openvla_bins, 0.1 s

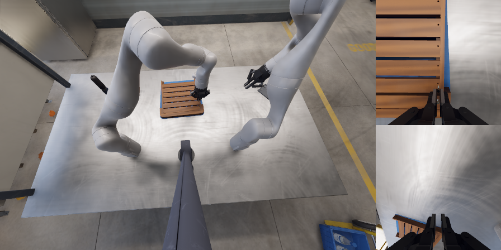R 385 -257 800, -42 35 84, 40 90 -18, 10. L 77 -181 843, 0 37 93, 99 -10 4, 5. Camera 800, 0 -36 -93

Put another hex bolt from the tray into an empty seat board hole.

146 129 134 130 133 120 30 128 128 128 128 128 128 0
